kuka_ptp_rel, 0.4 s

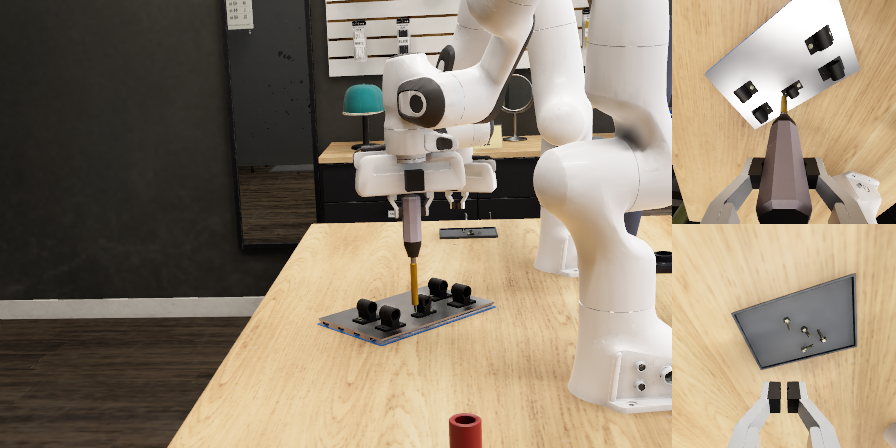R joints -10 9 -38 157 16 16 -138, 300 -671 85, -1 -2 -100, -96 27 1, 5. L joints 67 -6 -22 143 -2 42 -29, 381 30 220, 0 -1 -100, -97 -24 0, 33. Camera 285 1829 600, 13 -97 -22, -99 -12 -5

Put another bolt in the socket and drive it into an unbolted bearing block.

R: PTP_REL {A1 -16.30, A2 8.82, A3 17.72, A4 -3.55, A5 16.41, A6 -4.84, A7 -17.64}
R: GRIP(7.7)
L: GRIP(22.7)
